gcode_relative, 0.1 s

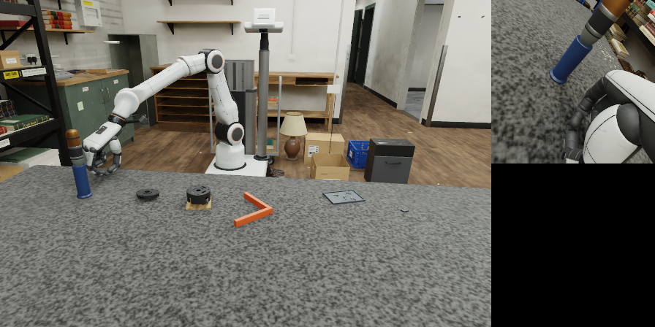R 557 -386 17, 3 -2 -100, 86 -51 3, 0, tips 25 50 155, 26 80 156, 9 63 92, -14 60 81, -31 58 74. Base. Camera 1567 256 487, -92 -11 -36, -12 99 1

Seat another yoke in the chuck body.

G91 G1 X-0.2 Y3.0 Z1.1 A0.0 B0.0 C0.5 S0.5
